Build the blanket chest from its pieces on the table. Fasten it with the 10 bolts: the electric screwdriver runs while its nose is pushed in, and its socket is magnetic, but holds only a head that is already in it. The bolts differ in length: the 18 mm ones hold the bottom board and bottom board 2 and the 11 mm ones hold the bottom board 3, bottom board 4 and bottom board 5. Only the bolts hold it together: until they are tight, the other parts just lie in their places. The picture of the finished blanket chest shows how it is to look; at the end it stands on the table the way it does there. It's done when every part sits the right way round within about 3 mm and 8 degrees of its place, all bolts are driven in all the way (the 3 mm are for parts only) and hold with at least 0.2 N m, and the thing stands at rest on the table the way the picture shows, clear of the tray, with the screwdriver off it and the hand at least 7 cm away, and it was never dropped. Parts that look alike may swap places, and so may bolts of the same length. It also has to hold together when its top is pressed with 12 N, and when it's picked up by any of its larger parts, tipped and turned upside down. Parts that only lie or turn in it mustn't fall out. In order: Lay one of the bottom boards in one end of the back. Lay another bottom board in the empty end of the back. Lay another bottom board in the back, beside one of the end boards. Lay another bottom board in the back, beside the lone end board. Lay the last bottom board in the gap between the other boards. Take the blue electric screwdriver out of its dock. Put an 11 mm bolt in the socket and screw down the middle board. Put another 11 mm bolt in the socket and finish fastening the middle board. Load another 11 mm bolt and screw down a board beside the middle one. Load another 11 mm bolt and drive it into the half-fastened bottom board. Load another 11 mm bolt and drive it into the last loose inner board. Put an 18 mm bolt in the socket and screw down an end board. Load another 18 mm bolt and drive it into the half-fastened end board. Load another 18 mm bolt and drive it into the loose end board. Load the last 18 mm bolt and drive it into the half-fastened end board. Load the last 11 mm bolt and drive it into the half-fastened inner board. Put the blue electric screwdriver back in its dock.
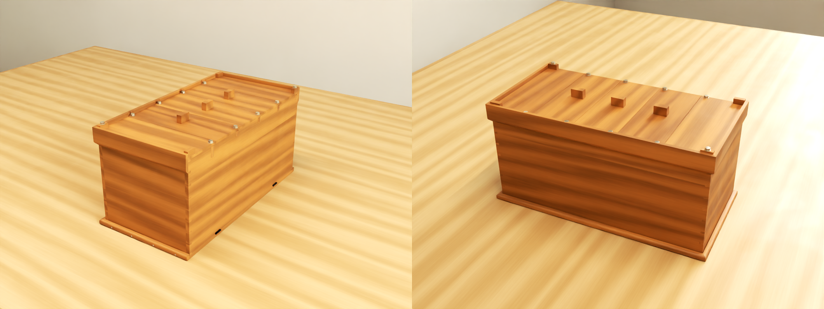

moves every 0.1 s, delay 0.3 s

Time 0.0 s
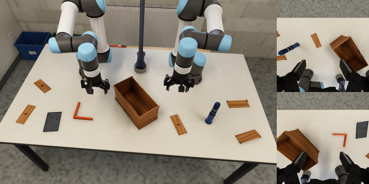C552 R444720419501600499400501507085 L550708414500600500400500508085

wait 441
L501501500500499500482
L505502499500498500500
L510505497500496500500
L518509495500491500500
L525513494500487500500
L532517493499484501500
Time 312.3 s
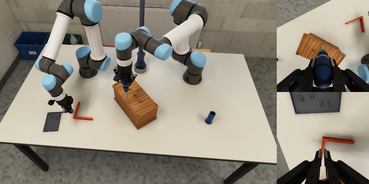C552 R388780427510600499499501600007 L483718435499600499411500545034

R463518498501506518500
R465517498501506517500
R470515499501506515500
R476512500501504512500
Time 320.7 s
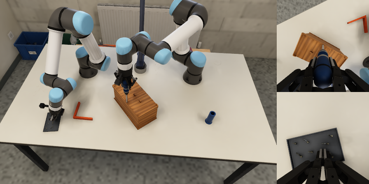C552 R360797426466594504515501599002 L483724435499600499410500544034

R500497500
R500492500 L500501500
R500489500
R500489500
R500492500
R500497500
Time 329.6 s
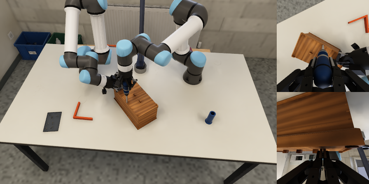C552 R477761466574561527465502594002 L483727435499600499410500544034

L500506500
L500502500
L501496500
L501488500
R499502501 L501480499
R499499501 L500478499
R499494501 L500485500
R497486495 L500493501
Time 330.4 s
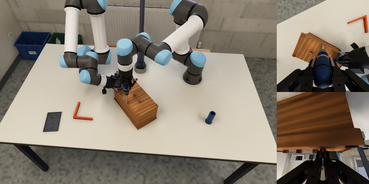C552 R477761466574561527465502594002 L483724435499600499410500544034

R494481489501500499500
R488485481502500498500
R484492474501499497500 L499499500
R482495470501499496500 L497497500500501500500
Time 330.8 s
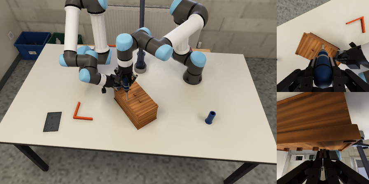C552 R476757464574562526465502594002 L483719435499600499410500544034

R481495468502500496500 L493493501
R482496470502500497500 L486488501500502500500
R482496470501500497500 L479483501500504500500
R483496472501500497500 L473478501500506500500
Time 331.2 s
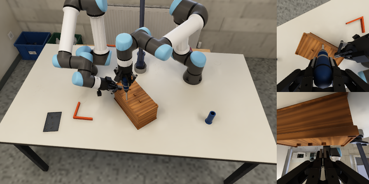C552 R469753453577558527465502594002 L482718435499600499411500545034

R485497474501500497500 L469474501500506500500
R489498479501500498500 L470476502500506500500
R493499487 L476481503500505500500
R496500494500500499500 L483486502500503501500
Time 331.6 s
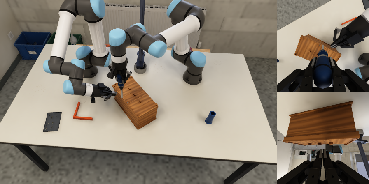C552 R461751440579554528465502594002 L472710436499600499414500551034

L489490501501502501500
L495495500
L499498500500500500500
L500499500
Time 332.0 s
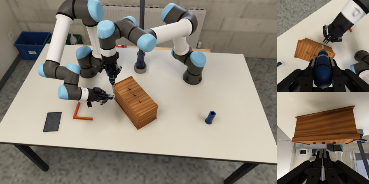C552 R458751435580552529465501594002 L463702437499600498417500556034

hold
hold
hold
hold
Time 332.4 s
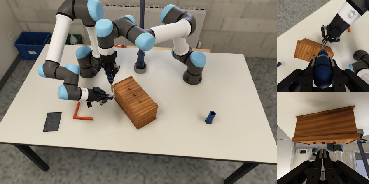C552 R458751435580552529465502594002 L462702437499600499418500557034

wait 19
L500500500
L500502500500499500500
L500505500500498500500
L500508500500498500500
L500508500500498500500
L500507500500498500500
L500506499500498500500
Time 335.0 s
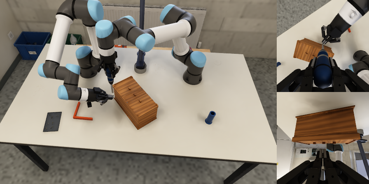C552 R458751435580552529465502594002 L462704437499600499416500555034

L500505499
L500505500500498500500
R500499500 L500504501
L500503500
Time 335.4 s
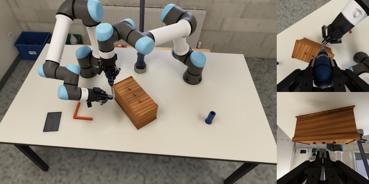C552 R458751435580552529465502594002 L462707436499600499415500553034

hold
L500501500
hold
L500501500
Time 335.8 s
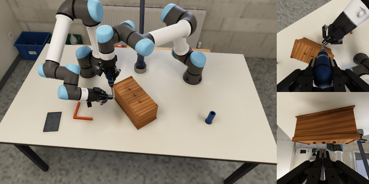C552 R458751435580552529465502594002 L462709436499600499414500551034

hold
L501501500
hold
hold
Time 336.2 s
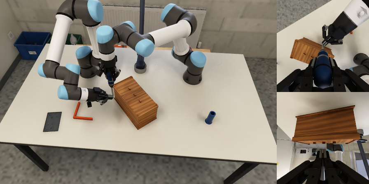C552 R458751435580552529465502594002 L462710437499600499414500551034

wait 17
L500498500
hold
hold
L500498500
hold
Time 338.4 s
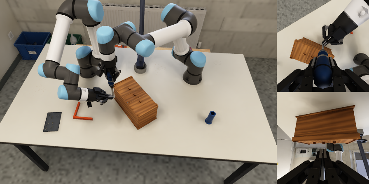C552 R458751435580552529465502594002 L462710436499600499414500551034

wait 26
R500501500500500500514
L500499500
R499501500 L500500501
R495500498500500500488
R490501496
R480503493500499501500 L500497500
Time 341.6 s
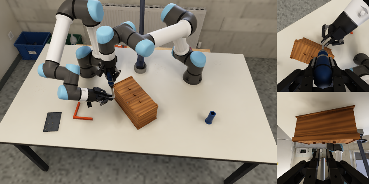C552 R458751435580552529465502594020 L462710436499600499414500551034

R471505491499498503500 L501495500
R466509490497495507500 L502493501
R465513492496491511500 L504492503500499500500
R465515494495488513500 L508496509
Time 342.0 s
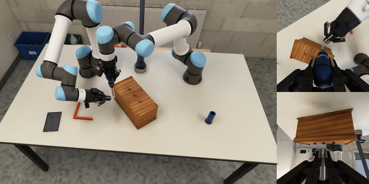C552 R453751433580552529465502594007 L462710437499600499414500551034

R466515495493488514500 L513501514
R467515495492488514500 L517503518500499500500
R467515494492488514500 L520503521
R467515494491488513500 L521503524500499500500
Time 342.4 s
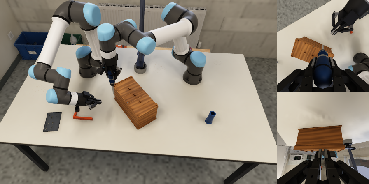C552 R436757429566566535452502588007 L465708439499600499414500551034

R466515495491488513500 L523504527500499500500
R466515497490488513500 L526506531500498500500
R468515498489488512500 L528508533
R468514497489488511500 L527508532500498499500
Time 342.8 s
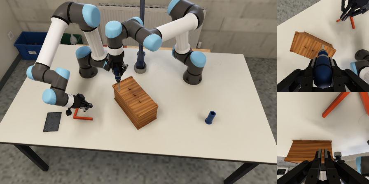C552 R422764427547581535438502578007 L473710449499600499413500549034

R468513495489488511500 L526507529
R468513495488488511500 L523505526500499500500
R469514496487488511500 L520504523500499500500
R470515496487488510500 L517504520
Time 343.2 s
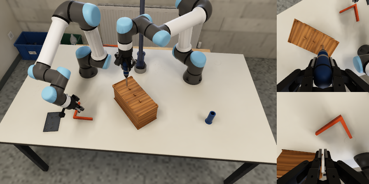C552 R407770425527592528425502566007 L485714463499600499412500547034

R470515494487488509500 L515503518500499500500
R469516494486488509500 L513502514500499500500
R468516495486489508500 L511502511
R469516494486489507500 L507503506
